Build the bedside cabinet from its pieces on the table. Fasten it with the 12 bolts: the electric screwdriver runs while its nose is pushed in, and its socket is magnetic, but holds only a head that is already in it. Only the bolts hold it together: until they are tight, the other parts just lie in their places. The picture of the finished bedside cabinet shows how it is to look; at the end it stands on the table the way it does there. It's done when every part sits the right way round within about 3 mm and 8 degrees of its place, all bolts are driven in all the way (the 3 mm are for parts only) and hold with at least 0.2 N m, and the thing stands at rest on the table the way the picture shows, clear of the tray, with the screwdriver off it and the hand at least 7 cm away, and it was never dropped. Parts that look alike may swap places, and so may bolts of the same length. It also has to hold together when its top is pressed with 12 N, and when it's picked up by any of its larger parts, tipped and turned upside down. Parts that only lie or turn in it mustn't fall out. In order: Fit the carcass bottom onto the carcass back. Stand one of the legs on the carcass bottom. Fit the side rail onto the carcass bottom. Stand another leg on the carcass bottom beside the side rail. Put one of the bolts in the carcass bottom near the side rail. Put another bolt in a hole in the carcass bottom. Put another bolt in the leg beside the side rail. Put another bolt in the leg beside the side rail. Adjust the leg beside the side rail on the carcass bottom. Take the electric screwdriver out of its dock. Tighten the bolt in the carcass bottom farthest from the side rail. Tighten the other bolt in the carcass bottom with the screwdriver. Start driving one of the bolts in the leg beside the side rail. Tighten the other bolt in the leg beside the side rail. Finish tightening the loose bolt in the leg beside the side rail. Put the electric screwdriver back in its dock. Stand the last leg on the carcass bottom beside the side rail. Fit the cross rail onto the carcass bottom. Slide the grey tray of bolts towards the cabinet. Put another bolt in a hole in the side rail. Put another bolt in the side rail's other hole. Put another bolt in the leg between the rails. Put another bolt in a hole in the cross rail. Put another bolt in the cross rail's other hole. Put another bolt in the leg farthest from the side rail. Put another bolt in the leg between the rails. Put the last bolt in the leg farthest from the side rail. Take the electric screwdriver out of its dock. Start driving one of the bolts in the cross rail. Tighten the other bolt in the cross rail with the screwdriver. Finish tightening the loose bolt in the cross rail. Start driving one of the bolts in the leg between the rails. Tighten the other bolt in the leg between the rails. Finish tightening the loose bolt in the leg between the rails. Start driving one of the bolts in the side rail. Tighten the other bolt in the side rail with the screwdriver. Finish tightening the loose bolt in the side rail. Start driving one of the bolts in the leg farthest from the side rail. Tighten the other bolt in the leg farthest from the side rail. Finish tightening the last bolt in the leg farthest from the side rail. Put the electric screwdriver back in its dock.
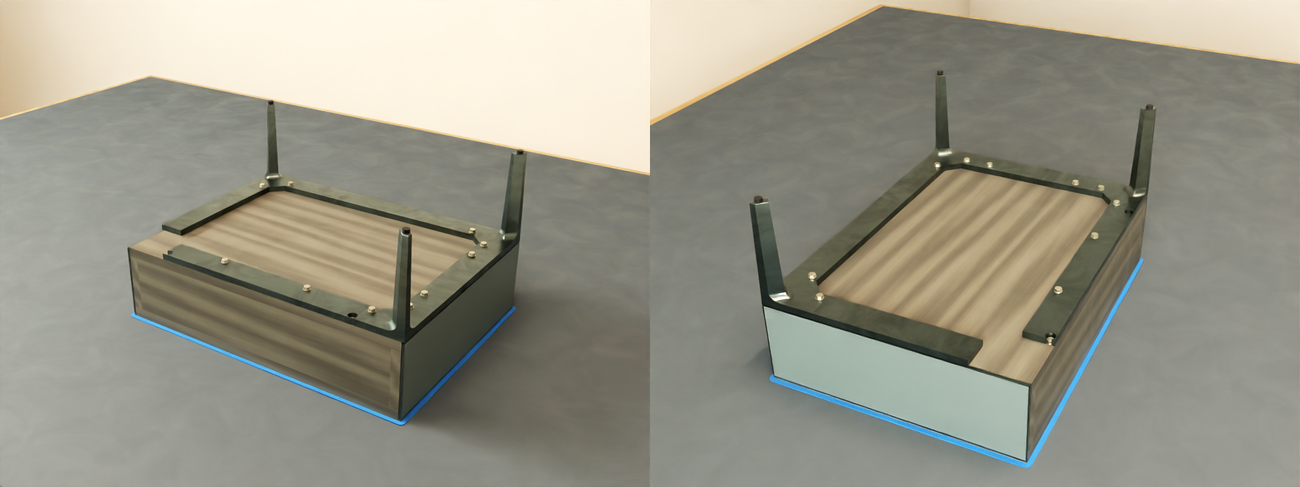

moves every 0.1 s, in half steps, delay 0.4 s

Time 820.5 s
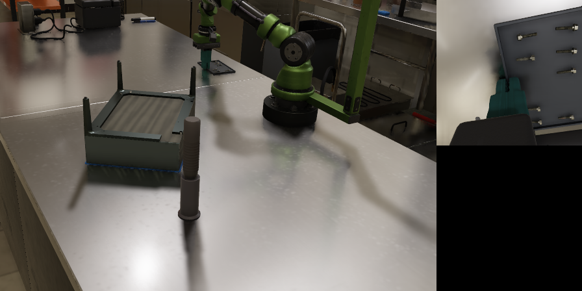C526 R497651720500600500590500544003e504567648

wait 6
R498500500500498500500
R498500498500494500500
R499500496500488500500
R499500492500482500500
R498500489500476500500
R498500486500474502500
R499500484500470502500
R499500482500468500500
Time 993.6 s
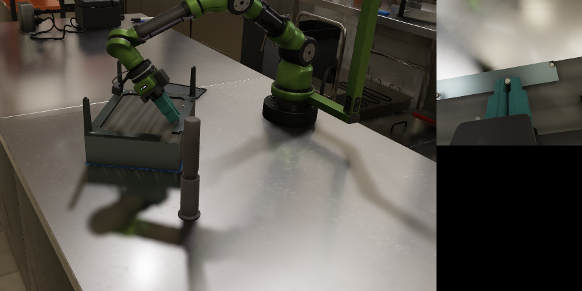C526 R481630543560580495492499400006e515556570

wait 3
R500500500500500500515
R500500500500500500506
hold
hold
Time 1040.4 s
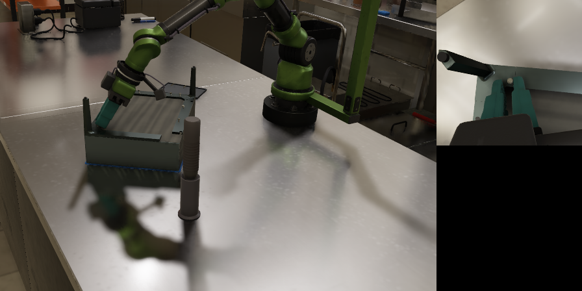C526 R436630530451587491482500598012e525546570

R519462546498516489500
R526460563496522487500
R530468578496528485500
R533478586497532483500
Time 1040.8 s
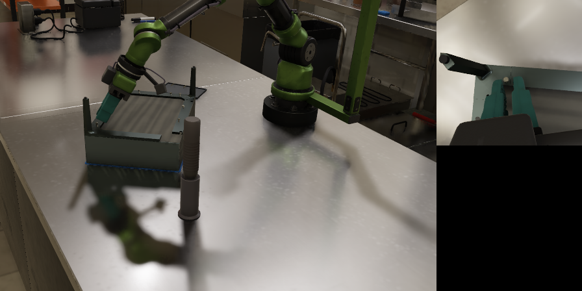C526 R437626532452587492484500599012e526545571

R535482587495532483500
R535482583495534483500
R534484578495534483500
R535486574495534483503
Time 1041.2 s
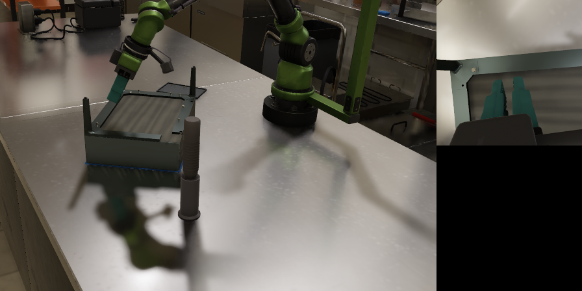C526 R442618546459591497502504600012e530538578

R535490572494534485500
R536494569494534485500
R534498568492534485500
R532500568492534485495
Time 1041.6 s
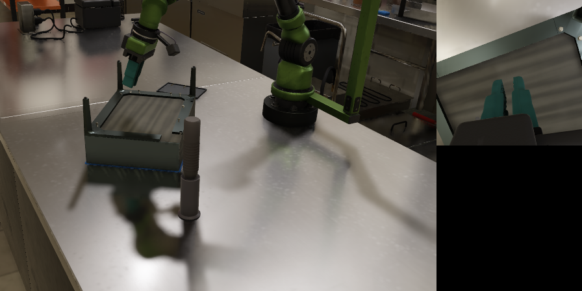C526 R450615564471596502527507596012e534532585

R529504570492532485500
R528506565490532486500
R528508563490532486500
R529510559488532486500
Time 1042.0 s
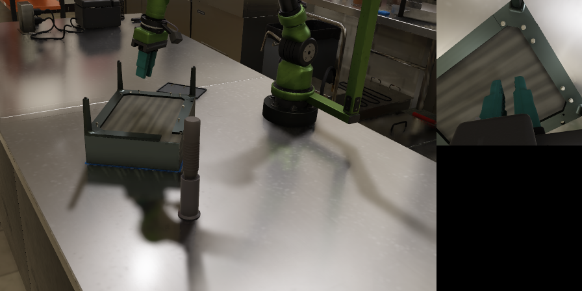C526 R457614579482598502551507586015e538528591

R529512561488532486500
R529514561488534488500
R527516559486532488500
R527518559486532488500
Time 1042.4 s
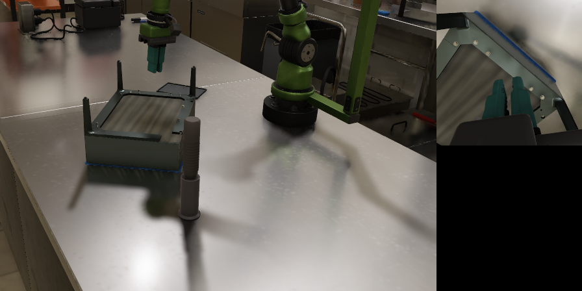C526 R463615593493600498571506570010e538527597

R525522559485532490500
R525524561483530489500
R522526564481530491500
R522526566481530491500
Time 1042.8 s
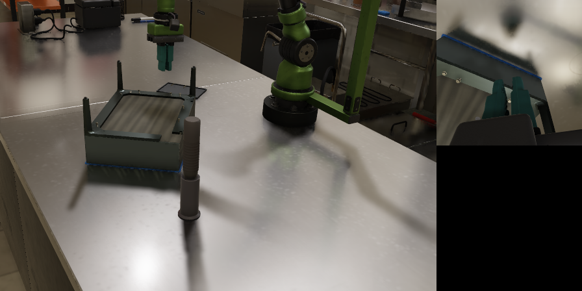C526 R469618606501599488586505551010e537526601

R522528564481530493500
R520528562479530495500
R518528564479528495500
R516528567478528497500
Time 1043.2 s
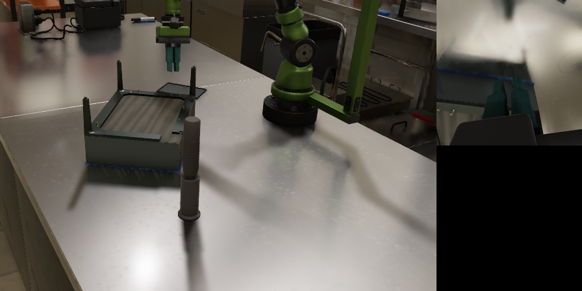C526 R474623619504597475596503529010e533528606

R514532567478528498500
R511536569476528500500
R509534570476528500500
R509532572475528502500
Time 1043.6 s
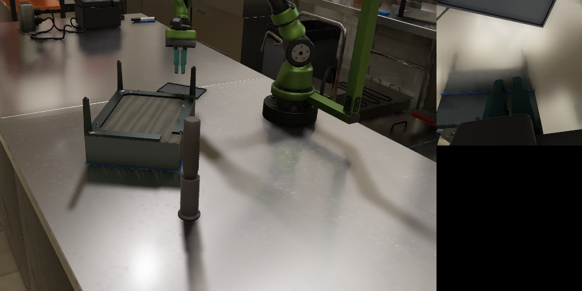C526 R478629633501591459600501507010e526531613

R507534570475526504500e472552574
R505534570477526506500e467562566
R504528561481522507500e469562552
R504522551485518506500e475556541
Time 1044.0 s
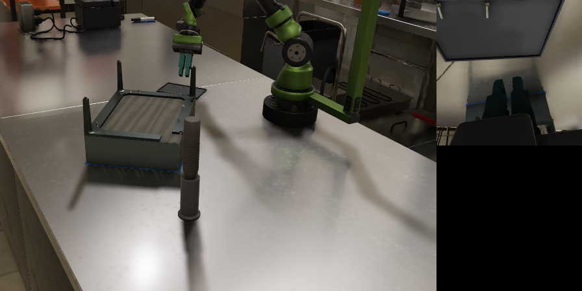C526 R480636648491582444599500485010e517539627

R502516535489512504500
R503510521493508503500e491526519
R500506510
R499502504
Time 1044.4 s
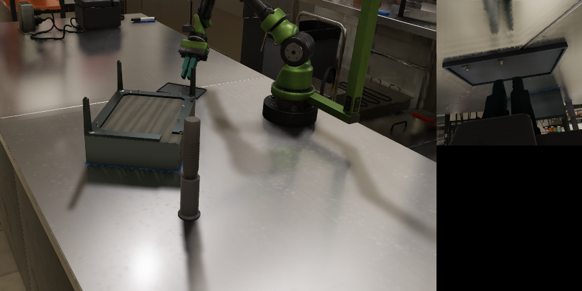C526 R481643662478572434595500469010e510552641

R500500500
hold
hold
hold
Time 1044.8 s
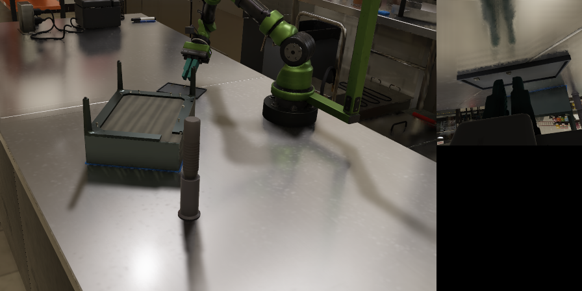C526 R481645667473568432593501464010e508558645

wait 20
R499500494498500500500
R496502489e490504488
R493506481e481508477
R492508472
R490508472
R489508478
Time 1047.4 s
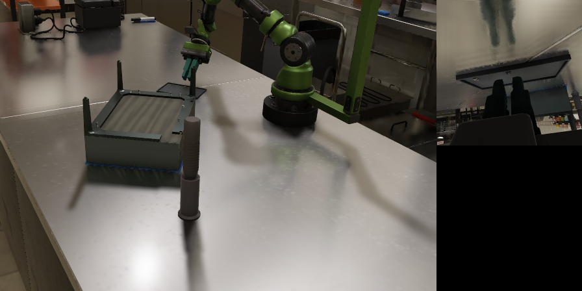C526 R481645666473568432593500464010e508558645

R494510485
R497510493
R498510498
R498508500
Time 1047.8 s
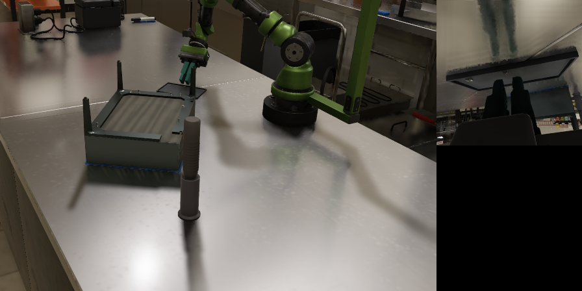C526 R479647661473568432593500464010e505559640

R500504502
hold
hold
R500500500500500500490
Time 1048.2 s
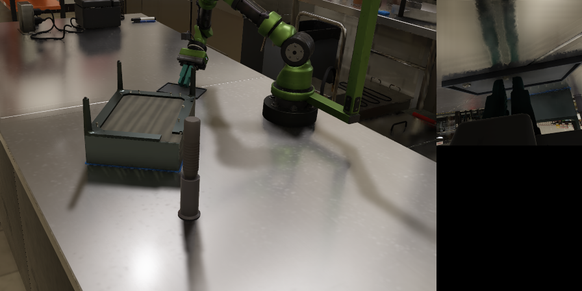C526 R479649659473568432593500464010e504560639

hold
hold
hold
hold
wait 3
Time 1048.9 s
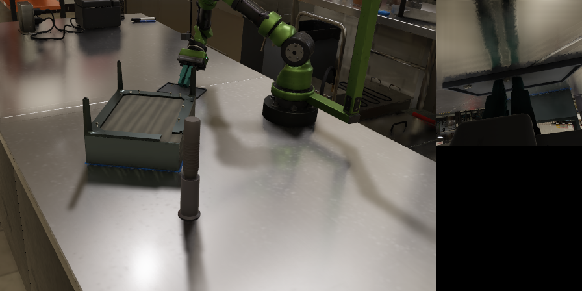C526 R479649659473568432593500464010e504560640

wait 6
R498500498
hold
R499500494
R497500493
R497500493
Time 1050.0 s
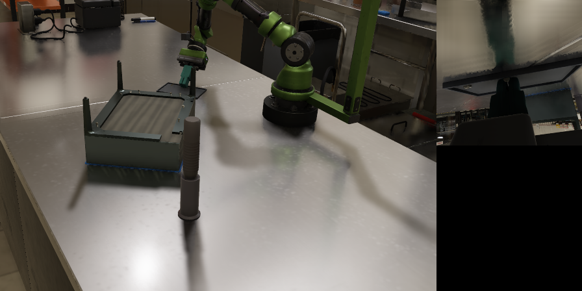C526 R479649659473568432593500464002e504560640

hold
hold
hold
hold
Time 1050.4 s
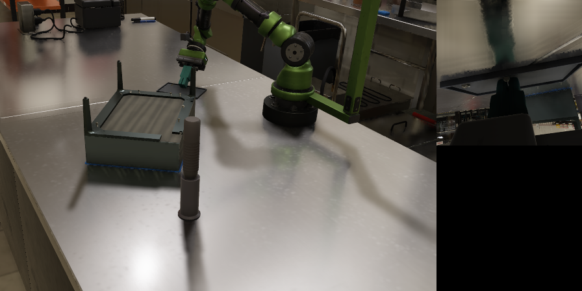C526 R478649658473568432593500464002e504560639

hold
hold
hold
R500500500500500500514
R500500500500500500509
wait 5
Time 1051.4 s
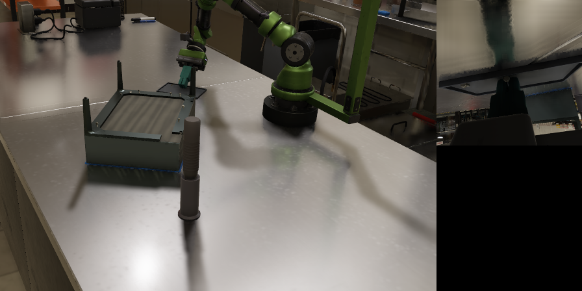C526 R478649658473568432593500464004e503560639

R500500502
R501500504
R503500509
R504500511
R504500511
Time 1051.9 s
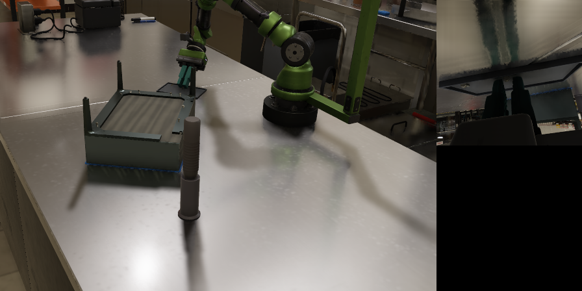C526 R478649658473568432593500464010e503560639

R503500509
hold
R502502502
hold
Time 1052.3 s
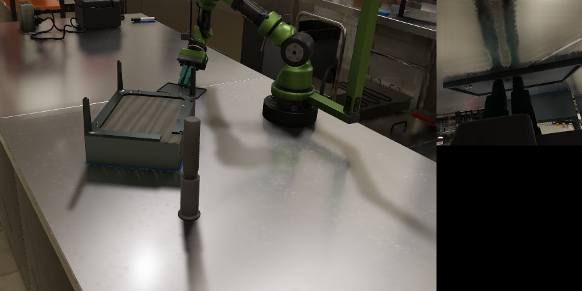C526 R479649660473568432593500464010e504560640

R500502500500500498489
hold
hold
hold
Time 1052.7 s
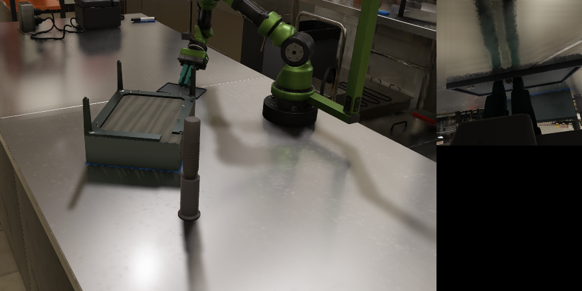C526 R479649661473568432593500464010e504561641

hold
hold
hold
hold
hold
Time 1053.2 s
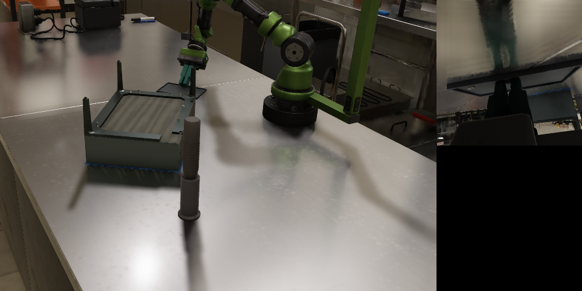C526 R479649661474568432593500464006e504561641

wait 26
R502498500
R502492498
R501478496
R499462494498502500500
R500442490494504499500e515466482
R501426484492508499500
R500414478490510498500
R499406471486512498500
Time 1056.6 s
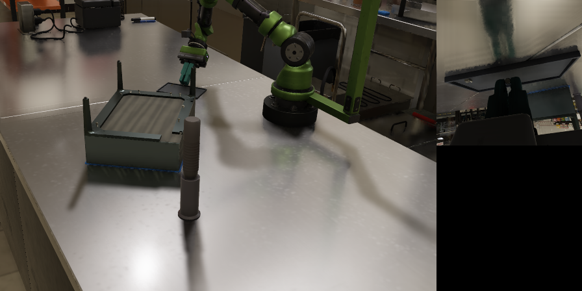C526 R479646660474568432593499464006e505559640

R502402464485512495500
R508400463487510494500
R513402459487508492500
R516406454487508492500
